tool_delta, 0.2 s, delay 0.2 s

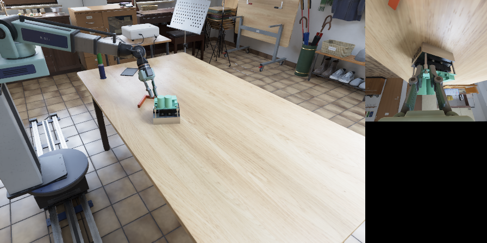R -152 562 1115, 33 82 -48, 82 1 58, 15. Base. Camera 1428, 0 55 84, 100 -1 0

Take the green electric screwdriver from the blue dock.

R543490432501507500500
